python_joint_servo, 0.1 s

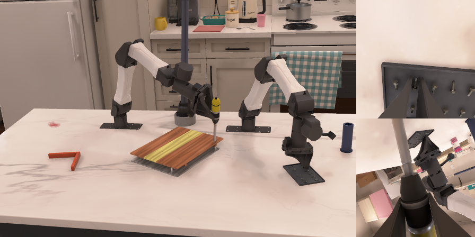R joints 57 18 97 -3 80 10, 331 186 936, 35 86 -37, -86 45 22, 32. L joints -30 36 81 65 85 -104, 415 536 776, 2 -8 -100, 96 28 0, 11. Camera 2036 417 1634, -90 -20 -38, -19 98 -6
right.servo_j([0.995, 0.313, 1.692, -0.046, 1.399, 0.173])
right.gripper.move(0.032)
left.servo_j([-0.519, 0.627, 1.407, 1.132, 1.489, -1.811])
left.gripper.move(0.011)

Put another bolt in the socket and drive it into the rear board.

right.servo_j([0.999, 0.296, 1.727, -0.082, 1.408, 0.168])
right.gripper.move(0.027)
left.servo_j([-0.519, 0.625, 1.410, 1.125, 1.489, -1.814])
left.gripper.move(0.000)
